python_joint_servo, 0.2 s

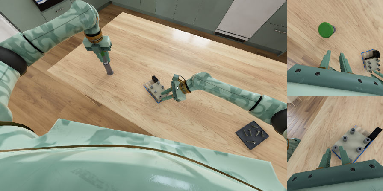R joints 58 37 -83 91 114 -57 -49, 417 -50 60, -13 67 -73, 98 19 -1, 28. L joints 70 49 -63 93 113 -119 90, 510 301 191, 0 0 -100, 19 -98 0, 29. Torso joints 345. Base. Camera 126 12 601, 45 9 -89, 19 -98 0
right.servo_j([1.013, 0.644, -1.444, 1.592, 1.985, -0.987, -0.854])
right.gripper.move(0.028)
left.servo_j([1.219, 0.854, -1.106, 1.619, 1.977, -2.069, 1.569])
left.gripper.move(0.029)
torso.move(0.345)
base.move(0.000, 0.000, 0.000)

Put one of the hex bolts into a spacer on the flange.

right.servo_j([1.079, 0.727, -1.499, 1.691, 1.928, -1.008, -0.746])
left.servo_j([1.215, 0.852, -1.105, 1.616, 1.972, -2.065, 1.565])
torso.move(0.347)
